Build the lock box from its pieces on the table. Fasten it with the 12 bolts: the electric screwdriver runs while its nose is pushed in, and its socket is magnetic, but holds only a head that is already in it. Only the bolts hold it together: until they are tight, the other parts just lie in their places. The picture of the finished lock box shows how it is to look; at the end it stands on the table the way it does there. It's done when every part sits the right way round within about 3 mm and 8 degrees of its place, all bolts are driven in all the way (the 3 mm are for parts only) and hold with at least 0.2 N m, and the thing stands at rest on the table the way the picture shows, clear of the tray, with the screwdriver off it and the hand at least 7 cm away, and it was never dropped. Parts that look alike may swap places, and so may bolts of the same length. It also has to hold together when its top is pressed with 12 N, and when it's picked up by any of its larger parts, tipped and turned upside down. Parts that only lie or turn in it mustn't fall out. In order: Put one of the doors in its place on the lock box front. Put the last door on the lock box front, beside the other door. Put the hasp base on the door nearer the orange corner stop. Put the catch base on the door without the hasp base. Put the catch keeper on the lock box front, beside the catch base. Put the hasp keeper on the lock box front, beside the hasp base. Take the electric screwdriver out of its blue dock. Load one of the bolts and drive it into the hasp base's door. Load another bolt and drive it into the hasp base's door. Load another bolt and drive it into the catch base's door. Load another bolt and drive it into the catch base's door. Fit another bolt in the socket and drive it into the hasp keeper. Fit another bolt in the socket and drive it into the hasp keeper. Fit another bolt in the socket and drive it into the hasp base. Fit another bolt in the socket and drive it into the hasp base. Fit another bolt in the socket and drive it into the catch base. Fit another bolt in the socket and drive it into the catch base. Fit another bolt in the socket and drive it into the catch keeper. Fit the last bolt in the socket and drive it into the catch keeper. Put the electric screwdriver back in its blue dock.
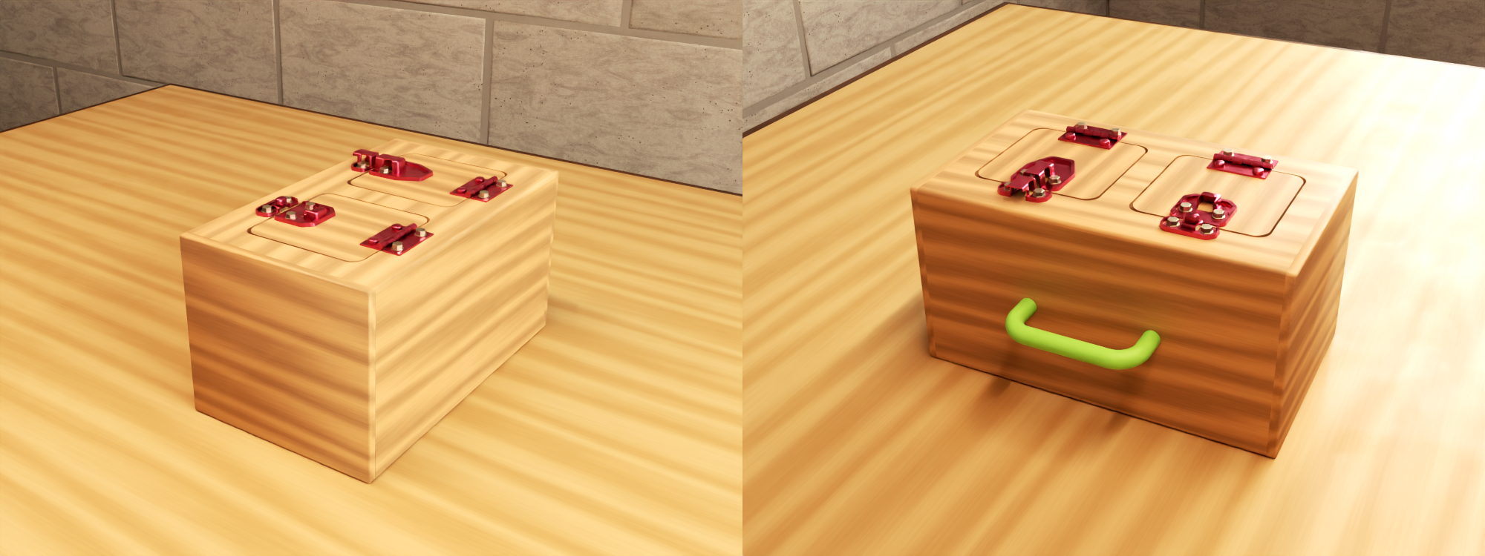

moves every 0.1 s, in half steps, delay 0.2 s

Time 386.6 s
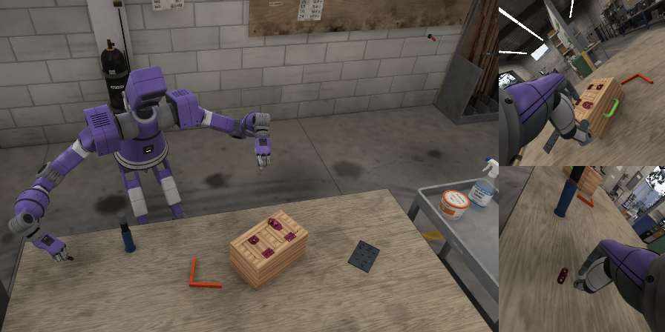C540 R314837492500600500595500470007t515531625i515564626m506544574r490540566e287791569 L521774567503594466493534594030t516484607i516422608m506456574r490460566e496783658

Rt501471496i501525495
Ri501512497
hold
hold
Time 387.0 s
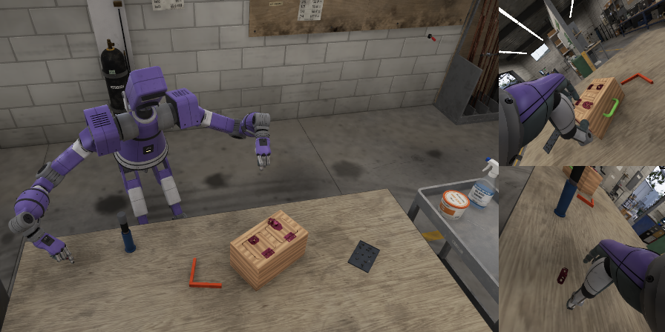C540 R314837492500600500595500470067t515491624i515603624m506544574r490540566e287791569 L521774567503594466493534594030t516484607i516422608m506456574r490460566e496783658

hold
hold
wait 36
Re494492501
Re479470499
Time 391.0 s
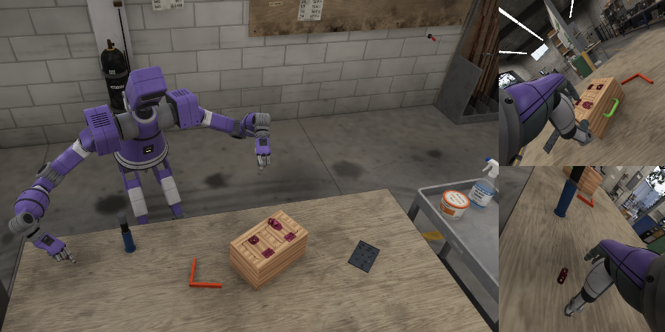C540 R314837492500600500595500470072t516488623i515606624m506544574r490540566e287791569 L521774567503594466493534594030t516484607i516422608m506456574r490460566e496783658

Re468448497
Re466438494
Re469436490
Re474438488
